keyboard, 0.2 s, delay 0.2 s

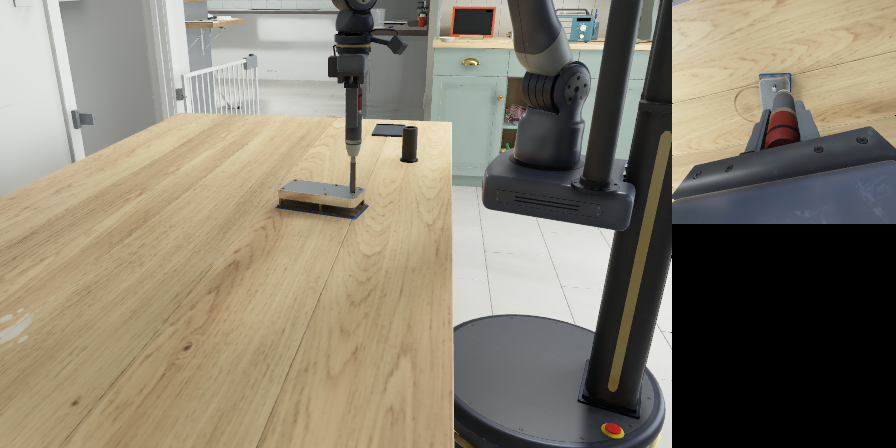R 31 232 1089, 0 100 0, -11 0 -99, 31. Base. Camera 429, 0 38 93, 100 0 0

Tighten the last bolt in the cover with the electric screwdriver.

> d1 f1 x31
